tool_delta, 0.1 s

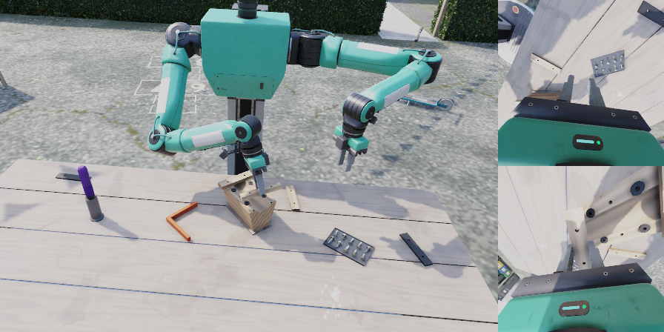R 66 721 865, 24 94 -25, -21 30 93, 29. L 339 647 911, 0 100 1, 44 1 -90, 28. Base. Camera 1659, 2 59 81, 100 -4 0

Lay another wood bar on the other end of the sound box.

R498494510478508477471 L500500500500500500500
